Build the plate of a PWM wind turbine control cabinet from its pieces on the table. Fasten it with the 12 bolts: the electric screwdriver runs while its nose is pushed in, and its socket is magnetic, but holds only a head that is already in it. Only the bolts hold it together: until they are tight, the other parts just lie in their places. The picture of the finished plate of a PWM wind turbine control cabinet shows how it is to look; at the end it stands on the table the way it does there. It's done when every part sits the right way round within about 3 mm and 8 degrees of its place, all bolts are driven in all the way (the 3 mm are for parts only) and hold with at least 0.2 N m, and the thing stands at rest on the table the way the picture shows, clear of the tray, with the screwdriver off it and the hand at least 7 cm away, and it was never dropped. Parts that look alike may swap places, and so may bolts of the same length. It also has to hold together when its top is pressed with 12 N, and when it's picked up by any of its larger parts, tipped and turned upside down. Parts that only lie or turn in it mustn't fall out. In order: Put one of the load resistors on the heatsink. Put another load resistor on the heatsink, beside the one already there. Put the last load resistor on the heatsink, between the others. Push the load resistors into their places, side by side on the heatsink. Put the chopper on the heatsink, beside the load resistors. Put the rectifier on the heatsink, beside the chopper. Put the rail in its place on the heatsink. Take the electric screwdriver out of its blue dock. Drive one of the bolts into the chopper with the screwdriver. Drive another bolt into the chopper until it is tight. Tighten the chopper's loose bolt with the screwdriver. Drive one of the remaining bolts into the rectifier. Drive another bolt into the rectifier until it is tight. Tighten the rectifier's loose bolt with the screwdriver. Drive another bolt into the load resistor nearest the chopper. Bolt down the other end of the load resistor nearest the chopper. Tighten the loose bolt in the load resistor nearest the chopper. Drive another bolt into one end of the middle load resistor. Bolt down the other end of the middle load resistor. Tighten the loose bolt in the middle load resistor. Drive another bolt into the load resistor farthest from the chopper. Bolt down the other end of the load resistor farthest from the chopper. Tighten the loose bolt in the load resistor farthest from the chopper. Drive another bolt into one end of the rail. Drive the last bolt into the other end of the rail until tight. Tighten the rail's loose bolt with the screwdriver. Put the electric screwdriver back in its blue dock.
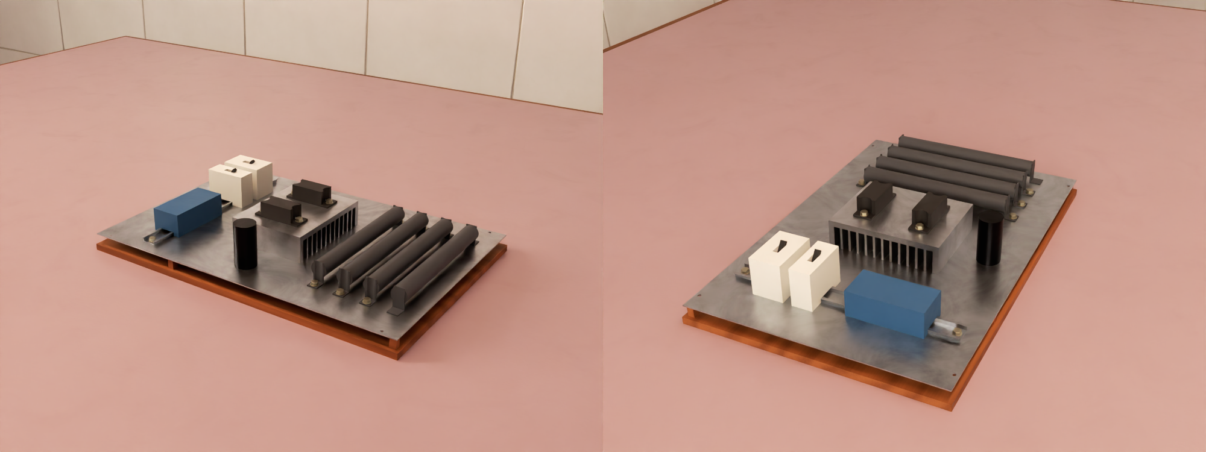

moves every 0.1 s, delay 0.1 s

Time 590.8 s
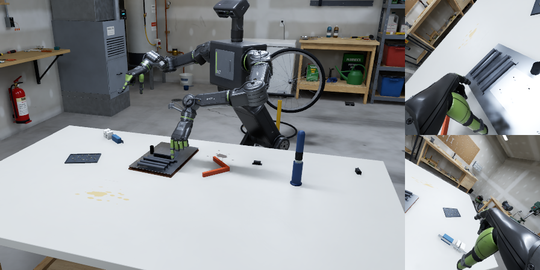C521 R404616710478594474438466429072t515488623i515606623m506543575r490540566l479539559e443601811 L471661616508599514551484585072t515512623i515394624m506456575r490459566l479461560e551592605

L491496501499516502500
L490497501499518502500
L491498501499518502500e501495499
L491499501499518502500
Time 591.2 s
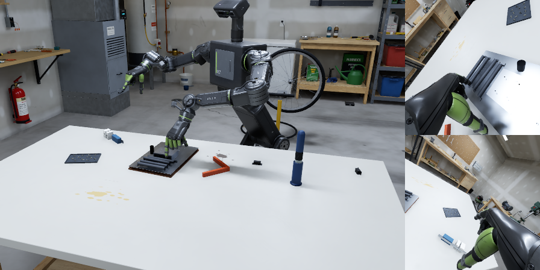C521 R404616710478594474438466429072t515488623i515606623m506543575r490540566l479539559e443601811 L466660617508599510571487569072t515512623i515394624m506456575r490459566l479461560e552591605

L490500501500518503500
L490500501500518503500
L490499501499518502500
L490499501499518502500
